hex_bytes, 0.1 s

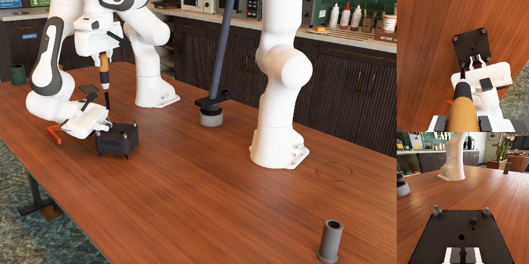R -310 514 1118, 95 25 -17, -17 0 -99, 5. L -313 297 1168, -1 100 0, -42 0 -91, 34. Camera 1368, 1 43 90, 100 -1 0

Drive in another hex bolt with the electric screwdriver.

800800800800800800E73800800800800800800A73
